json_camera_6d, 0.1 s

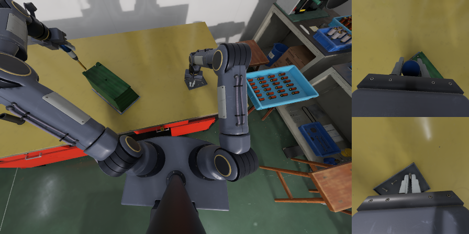R 115 -236 855, 0 39 92, -99 -13 6, 7. L -558 -357 609, -7 -9 99, 99 -11 6, 36. Base. Camera 1470, 0 -39 -92
{"right": {"position": [0.115, -0.236, 0.855], "rotation": [-0.142, 0.910, -0.388, -0.990, -0.131, 0.056], "gripper": 0.007}, "left": {"position": [-0.558, -0.357, 0.609], "rotation": [-0.108, -0.989, -0.100, 0.992, -0.114, 0.060], "gripper": 0.036}, "base": [0.000, 0.000, 0.000]}

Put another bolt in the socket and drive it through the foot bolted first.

{"right": {"position": [0.115, -0.235, 0.855], "rotation": [-0.142, 0.911, -0.388, -0.990, -0.131, 0.056], "gripper": 0.008}, "left": {"position": [-0.558, -0.357, 0.610], "rotation": [-0.108, -0.989, -0.101, 0.992, -0.114, 0.060], "gripper": 0.000}, "base": [0.000, 0.000, 0.000]}
